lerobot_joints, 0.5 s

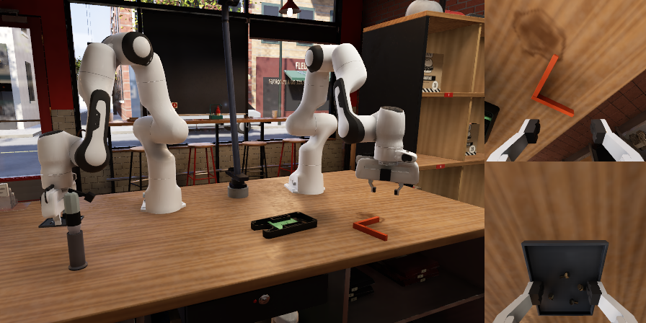R joints -53 11 -9 155 10 15 -149, 238 -713 69, 1 2 -100, 98 -21 0, 51. L joints 10 12 -7 135 3 33 -49, 572 331 141, 0 0 -100, 77 64 0, 60. Camera 1410 -542 451, -91 36 -18, 37 93 0
{"right_j1.pos": -52.6, "right_j2.pos": 10.6, "right_j3.pos": -8.9, "right_j4.pos": 155.5, "right_j5.pos": 9.6, "right_j6.pos": 14.9, "right_j7.pos": -148.6, "right_grip.pos": 64, "left_j1.pos": 10.3, "left_j2.pos": 12.2, "left_j3.pos": -6.9, "left_j4.pos": 135.0, "left_j5.pos": 2.9, "left_j6.pos": 33.1, "left_j7.pos": -49.1, "left_grip.pos": 75}

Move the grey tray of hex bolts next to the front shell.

{"right_j1.pos": -44.7, "right_j2.pos": 4.9, "right_j3.pos": -4.0, "right_j4.pos": 163.0, "right_j5.pos": 4.6, "right_j6.pos": 12.8, "right_j7.pos": -145.7, "right_grip.pos": 74, "left_j1.pos": 10.3, "left_j2.pos": 12.2, "left_j3.pos": -6.9, "left_j4.pos": 135.0, "left_j5.pos": 2.9, "left_j6.pos": 33.0, "left_j7.pos": -49.1, "left_grip.pos": 75}
